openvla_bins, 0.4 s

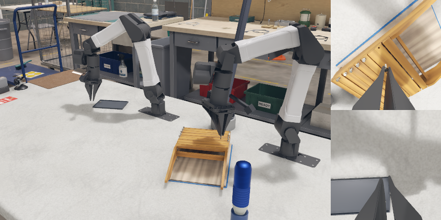R -340 -54 1617, -4 94 32, -100 -5 1, 10. L 183 72 1136, -11 92 37, -88 8 -46, 6. Camera 618, -2 -92 -38

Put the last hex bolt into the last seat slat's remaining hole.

143 119 185 141 170 138 34 137 136 128 127 163 128 7
